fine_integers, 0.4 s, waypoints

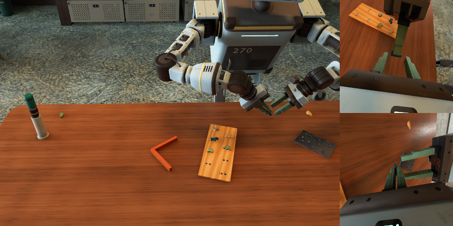R 481 -10 123, 0 71 -70, -1 70 71, 6. L 480 23 134, 1 -70 -71, -100 1 -2, 46. Base. Camera 1445 -440 893, -78 1 -63, 2 100 0
48099,-997,12336,-69,28964,12051,568,48018,2330,13412,17463,-17866,7423,4558,0,0,0

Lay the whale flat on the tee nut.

48096,-1001,12335,-65,28970,12049,0,47984,886,11922,17307,-17927,7522,4225,0,0,0
